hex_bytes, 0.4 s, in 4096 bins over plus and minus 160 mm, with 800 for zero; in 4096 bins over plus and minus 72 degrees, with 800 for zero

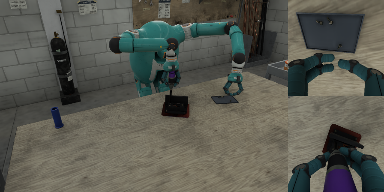R 143 493 1062, 2 100 4, 98 -2 21, 20, tips 0 -20 145, 12 15 146, -12 20 145. L 543 611 1115, -10 96 -24, 99 12 5, 7, tips 0 13 129, 12 -11 131, -12 -11 131. Base. Camera 664, -1 47 88, 100 3 0

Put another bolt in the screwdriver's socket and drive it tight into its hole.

7FB7FE81D800800800F57800800800800800800800800800800800800800800800F23800800800800800800800800800800800800
